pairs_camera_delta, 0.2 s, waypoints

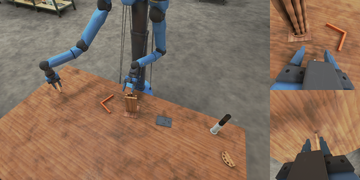R -662 -32 1194, 1 66 75, -81 45 -38, 33. L -62 12 1161, -29 95 9, -91 -30 29, 68. Base. Camera 1724, -1 -65 -76

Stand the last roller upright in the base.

R: position x=+0 y=+10 z=+12 rotation rx=+0.1 ry=+0.1 rz=-0.1 | L: position x=+1 y=+9 z=+12 rotation rx=+0.0 ry=-0.1 rz=+0.0 | base forward=+0 left=+0 turn_left=+0.0
